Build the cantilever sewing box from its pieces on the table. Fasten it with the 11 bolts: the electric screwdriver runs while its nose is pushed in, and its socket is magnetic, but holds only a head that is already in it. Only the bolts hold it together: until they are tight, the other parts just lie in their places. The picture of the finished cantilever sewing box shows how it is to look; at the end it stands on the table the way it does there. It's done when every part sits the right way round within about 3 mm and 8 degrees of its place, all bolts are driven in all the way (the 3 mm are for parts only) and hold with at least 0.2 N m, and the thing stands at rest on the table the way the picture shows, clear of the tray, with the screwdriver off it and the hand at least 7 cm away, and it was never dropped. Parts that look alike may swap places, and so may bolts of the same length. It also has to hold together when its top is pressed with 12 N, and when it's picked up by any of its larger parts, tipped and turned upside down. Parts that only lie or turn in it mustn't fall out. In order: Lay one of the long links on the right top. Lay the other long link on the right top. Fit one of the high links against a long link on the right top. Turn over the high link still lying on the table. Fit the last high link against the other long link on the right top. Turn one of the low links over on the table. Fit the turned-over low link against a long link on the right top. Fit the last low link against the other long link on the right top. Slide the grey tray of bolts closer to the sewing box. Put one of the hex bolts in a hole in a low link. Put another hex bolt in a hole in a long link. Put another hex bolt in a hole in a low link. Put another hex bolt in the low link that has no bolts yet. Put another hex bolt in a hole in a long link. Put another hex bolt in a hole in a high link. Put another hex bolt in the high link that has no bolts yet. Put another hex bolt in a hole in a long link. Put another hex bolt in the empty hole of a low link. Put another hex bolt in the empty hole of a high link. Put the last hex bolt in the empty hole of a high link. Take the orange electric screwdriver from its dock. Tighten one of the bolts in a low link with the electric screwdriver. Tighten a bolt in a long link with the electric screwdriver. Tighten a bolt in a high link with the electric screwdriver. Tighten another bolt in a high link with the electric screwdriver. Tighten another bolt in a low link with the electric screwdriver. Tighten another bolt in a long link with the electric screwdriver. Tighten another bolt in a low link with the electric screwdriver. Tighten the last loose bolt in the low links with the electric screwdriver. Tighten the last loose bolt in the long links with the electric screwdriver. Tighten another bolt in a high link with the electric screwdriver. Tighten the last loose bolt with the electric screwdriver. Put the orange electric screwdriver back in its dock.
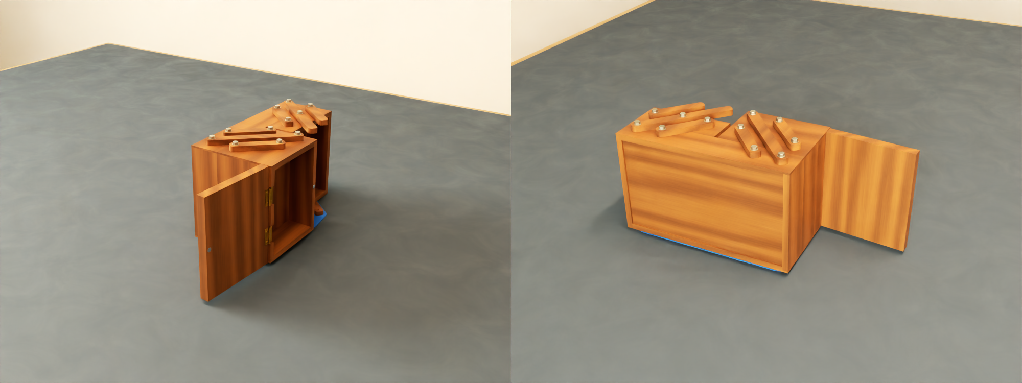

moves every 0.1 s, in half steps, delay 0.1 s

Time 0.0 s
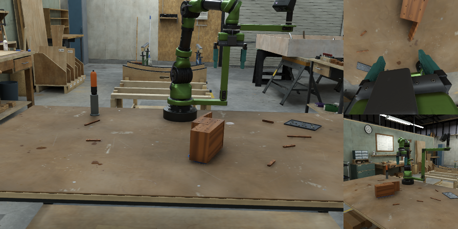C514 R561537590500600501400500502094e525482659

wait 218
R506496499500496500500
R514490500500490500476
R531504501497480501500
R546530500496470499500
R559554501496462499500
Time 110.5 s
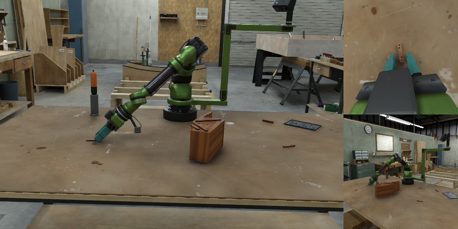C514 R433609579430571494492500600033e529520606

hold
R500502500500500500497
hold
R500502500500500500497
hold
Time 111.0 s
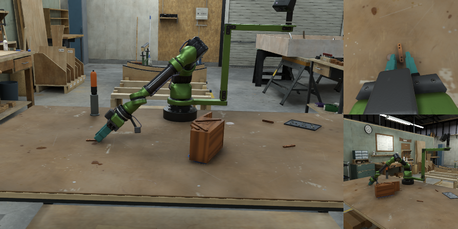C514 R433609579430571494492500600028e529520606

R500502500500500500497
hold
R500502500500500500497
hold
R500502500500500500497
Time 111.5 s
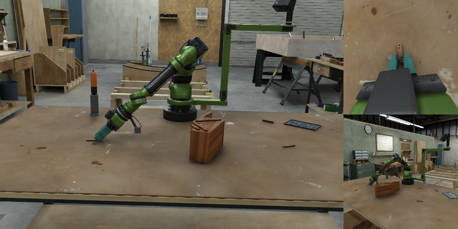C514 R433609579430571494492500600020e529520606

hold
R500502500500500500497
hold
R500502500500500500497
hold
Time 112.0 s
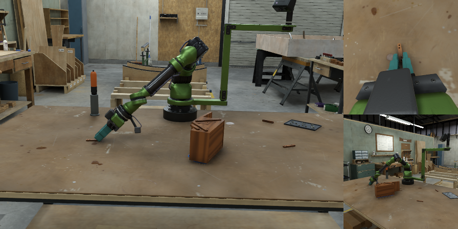C514 R433609579429571494492500600014e530521606

R500502500501500498497
hold
R501502498500500500500
hold
hold
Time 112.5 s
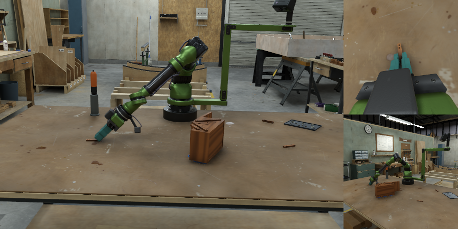C514 R433609579430571495493500600011e529520606

hold
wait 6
R500494500501500491500
R500482500502500479500
R500468500501500469500
R507460500502500461500
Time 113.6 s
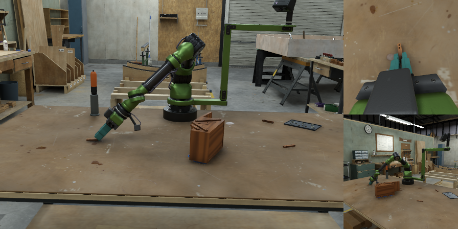C514 R433608579435575495493500600011e524515608

R524462500504500452500
R547470498504500447500
R572478498504500445500
R593482498503500442500
R608484498504500440500
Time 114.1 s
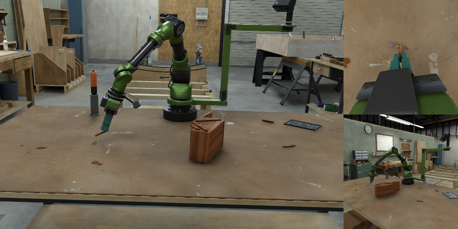C514 R443599579473596498493500600011e505499623

R618488497506500441500
R622492498506500441500
R624494499506500441500
R618496500506500441500
R611498500506500441500
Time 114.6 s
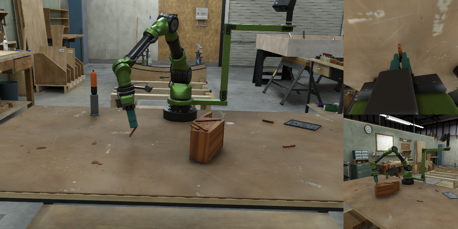C514 R473595578525597502492500600011e499497628

R597500500504502440500
R580504499506502441500
R556512499506500444500
R532522500504500447500
R511526498503502456500
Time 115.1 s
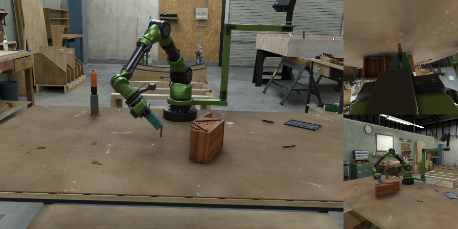C514 R496595578571571506492500600011e490505623

R498524499504500466500
R491518499501500484500
R488516499499500504500
R486512500498500521500
R483508500498500528500
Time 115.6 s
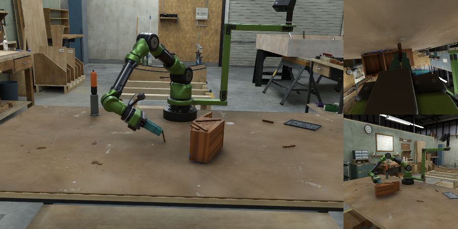C514 R495601577584555506493500600011e481515619

R480508501498500532500
R481508499498500532500
R484510499498500532500
R486510500499500531500
R487512501499500531500
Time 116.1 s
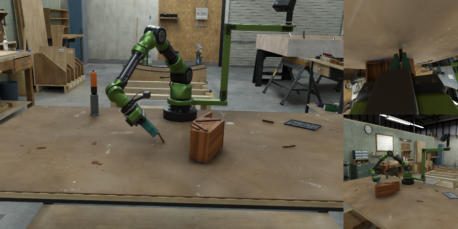C514 R491602577567574505493500600011e488508621

R486512500498500532500
R488512499498500532500
R489512498499500531500
R489512498499500531500
R491512499498500532500
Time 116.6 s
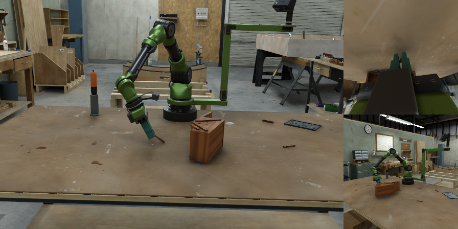C514 R487605577544590503493500600011e497502622

R491512499498500532500
R493514500497500529500
R494514501497500529500
R496514502499500531500
R497512501498500528496
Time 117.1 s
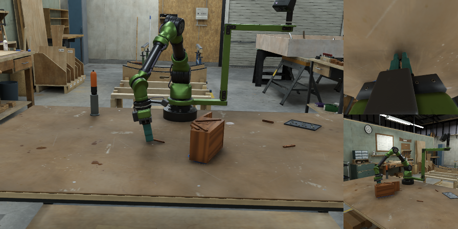C514 R485609577517599501493500600011e507499623

R498510499498500521508
R498506499498500513500
R500504500
hold
hold
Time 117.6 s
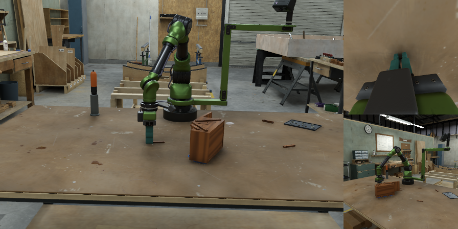C514 R485611577500600500493500600011e514498623

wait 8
R500502500500500500514
R500502500500500500507
hold
hold
hold
hold
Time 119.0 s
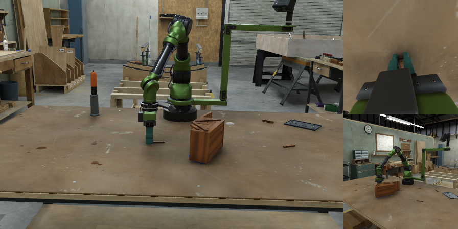C514 R485611577500600500493500600018e514498623

R500498500500498500500
R503488499500488500500
R504480501500476500540
R507484500500460500540
R511490502500448500540
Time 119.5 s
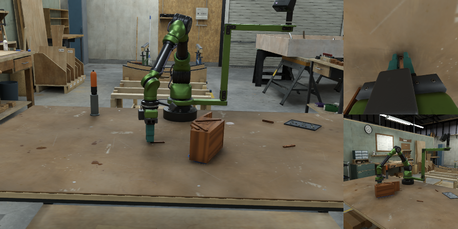C514 R486608577500600500476500597018e514497625

R512496501502440501540
R512498501502438501540
R513498499500438500536
R513498502501438498500
R513500502501438498500
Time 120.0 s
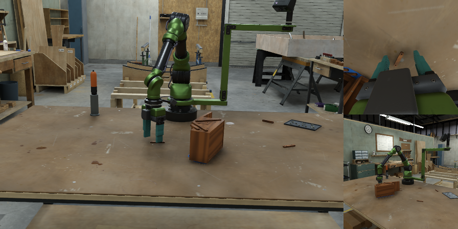C514 R489608577500600500427500569076e511495627

R513502502500436500500
R514500500500436500500
R514500500500438500500
R512500501500442500500
R509500501500446500500
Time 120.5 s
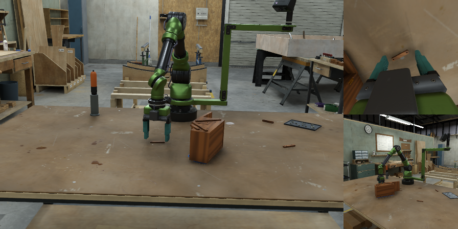C514 R493608578500600501402500518076e508494629

R509498501500456500500
R507498500500468500500
R504500501500482500500
hold
hold
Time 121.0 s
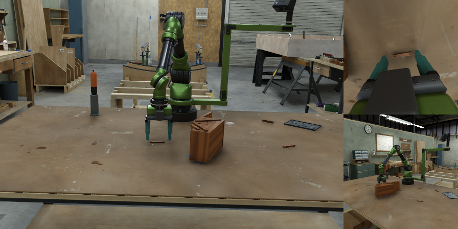C514 R494608578500600501400500492076e507494630

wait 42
R500500500500500500491
R496504502
R493510507500498500500
R493514507
R498514503
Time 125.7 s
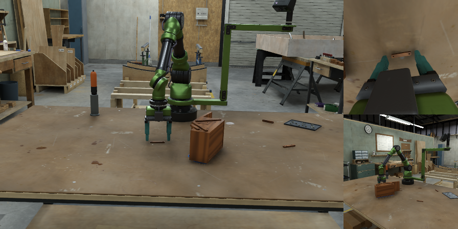C514 R493609579500600501400500492068e507494629

R500512500
R500510500
R498508499
hold
hold
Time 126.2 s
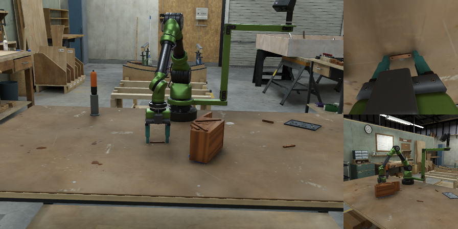C514 R493611579500600501400500492067e506495628

R500502500500500500460
R500502500500500500460
R500502500500500500460
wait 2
R502502501500500500460
R502502501500500500490
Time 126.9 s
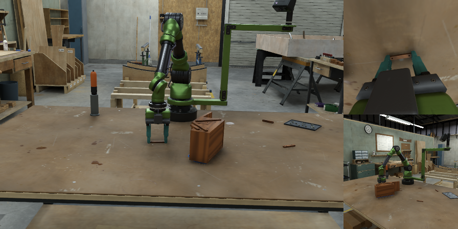C514 R493611579500600500400500492057e506495628

R502502501500500500490
R502502501500500500490
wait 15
R502498501
R502492501
R500478500
R500464500
R507450497500498500500
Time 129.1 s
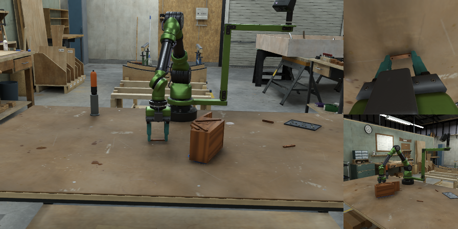C514 R493608580500600500400500492057e506494629

R517438497
R524426492500496500500
R528416490502496501500
R536412490503496499500
R540412491501494498500
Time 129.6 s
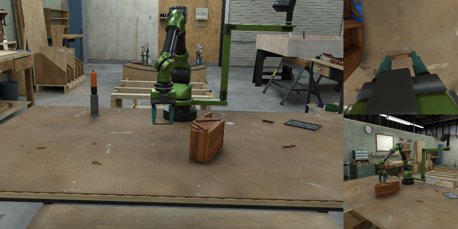C514 R500587578500600501401500489057e512487641

R552424487500492500500
R566442482500492500500
R581466477500490500500
R589486476500488500500
R593500476500488500500
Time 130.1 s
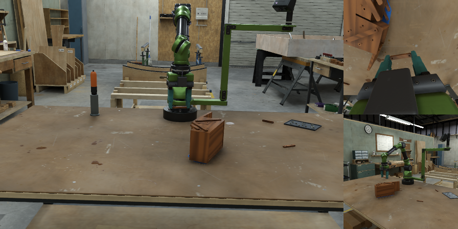C514 R516574573500600501402500481057e516485645

R591506477498488499500
R579510479498490499500
R566516484498492499500
R547522488498494499500
R524526492
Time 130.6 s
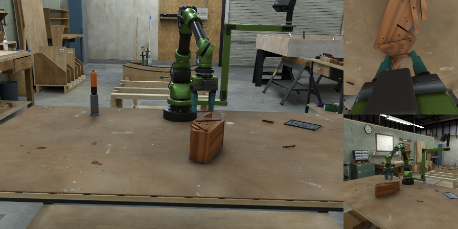C514 R537576568500600500404500472057e521488638

R509520497
hold
hold
hold
hold
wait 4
